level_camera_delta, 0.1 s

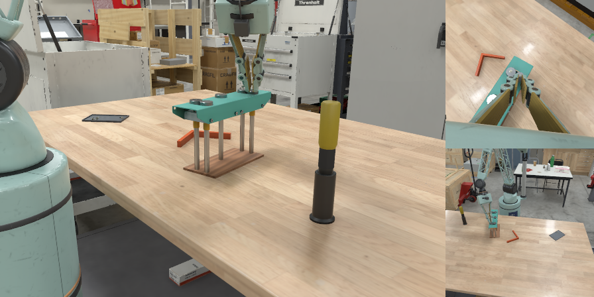R 76 163 1118, 12 87 47, 97 0 -25, 8. Base. Camera 371, 0 30 96, 100 0 0

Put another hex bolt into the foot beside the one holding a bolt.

R499501501500500500492
